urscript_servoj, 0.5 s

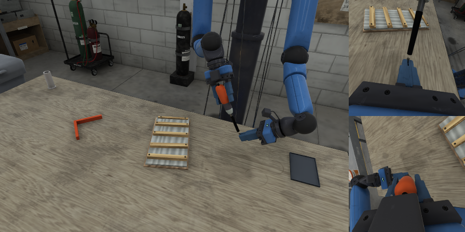R joints -26 5 110 14 -82 33, 497 45 224, 37 44 -82, 1 -88 -47, 39. L joints 14 16 58 52 -93 69, 499 141 78, -1 -81 -58, -100 0 0, 2. Torso joints 762. Base. Camera 1239 183 665, -74 -35 -58, -43 90 1
servoj([-0.4485, 0.0821, 1.9228, 0.2492, -1.4321, 0.5755]) # right
rq_move(150) # right
servoj([0.2527, 0.2829, 1.0204, 0.9110, -1.6153, 1.2063]) # left
rq_move(251) # left
set_torso([0.762])
set_base([0.000, 0.000, 0.0000])

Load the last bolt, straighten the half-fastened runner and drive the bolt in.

servoj([-0.4660, 0.0788, 1.8855, 0.2429, -1.3875, 0.5818]) # right
rq_move(252) # right
servoj([0.2535, 0.2798, 1.0256, 0.9119, -1.6138, 1.2102]) # left
rq_move(255) # left
set_base([0.000, 0.000, 0.0002])
